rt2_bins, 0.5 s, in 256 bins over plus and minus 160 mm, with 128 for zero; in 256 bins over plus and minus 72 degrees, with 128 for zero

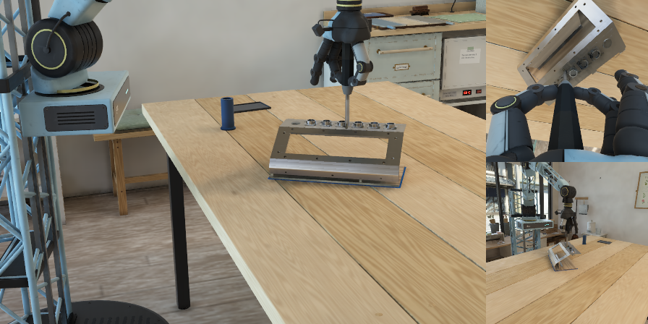R 725 33 220, -2 1 -100, -43 90 2, 21, tips 0 -26 158, 30 95 177, 0 18 160, -30 95 176. Camera 408 -1680 579, 3 95 -31, 100 -4 -3

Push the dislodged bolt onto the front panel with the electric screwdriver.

0 128 129 136 128 128 128 244 128 128 128 128 128 128 128 128 128 128 128 128
